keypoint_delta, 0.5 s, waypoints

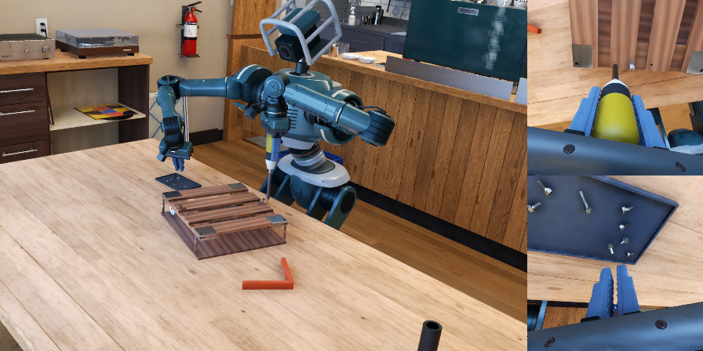R -247 757 1984, 9 88 46, -98 -1 21, 7. L 70 553 1612, 2 100 0, -32 1 95, 35. Base. Camera 803, 3 36 93, 100 -8 0

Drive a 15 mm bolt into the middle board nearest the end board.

R500518500504500499496500501 L501512500509500467487500533 B500500500
